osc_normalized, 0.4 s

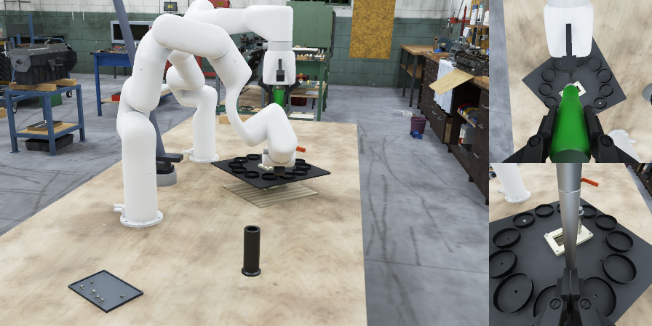R 430 -85 130, -18 84 -51, 98 20 0, 2. L 423 -58 341, 1 -2 -100, -98 -18 -1, 34. Camera 630 -1581 596, -19 94 -29, 98 21 2

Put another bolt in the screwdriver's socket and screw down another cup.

[0.005, -0.010, 0.014, -0.009, -0.002, 0.001, 0.75, -0.003, 0.000, 0.015, 0.000, 0.000, 0.000, 1.00]
